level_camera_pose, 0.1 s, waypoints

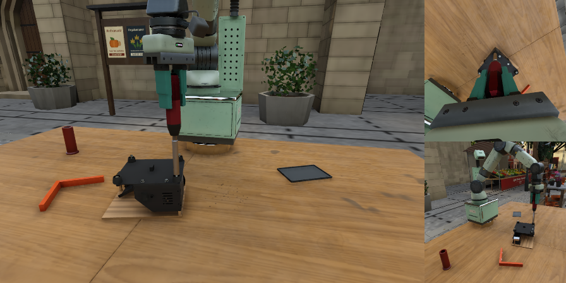R -83 73 477, 0 100 0, -58 0 -81, 30. Camera 353, 0 32 95, 100 0 0
R479518369500600500442500419030

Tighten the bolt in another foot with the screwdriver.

R480518369500600500442500419000
